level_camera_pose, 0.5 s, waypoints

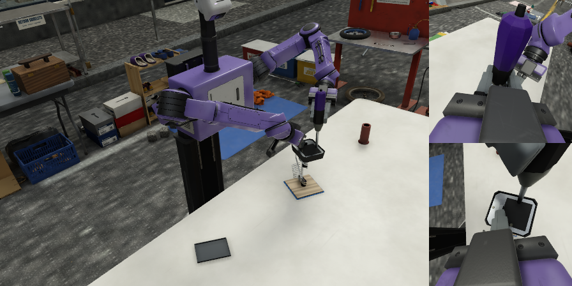R 257 724 1057, 53 70 48, 67 0 -74, 0. L 312 615 1045, -33 39 -86, -93 1 36, 34. Base. Camera 1700, -5 55 83, 100 9 0
R564681514553570548567500426000 L578654511467539414407501536034 B500500500

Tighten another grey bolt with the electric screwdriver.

R564682514553570548567500426000 L578654511467540414407500536024 B500500501
